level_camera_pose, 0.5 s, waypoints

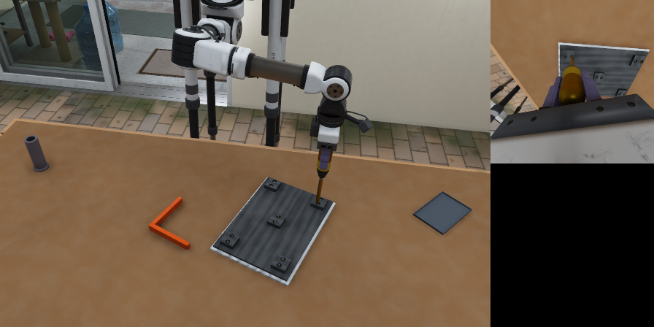R 212 721 877, 0 100 0, -22 0 -98, 35. Base. Camera 1671, 1 64 77, 100 -1 0
R553680469500600500478500402035 B500500500

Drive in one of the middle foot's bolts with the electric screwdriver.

R534677461500600500470500405001
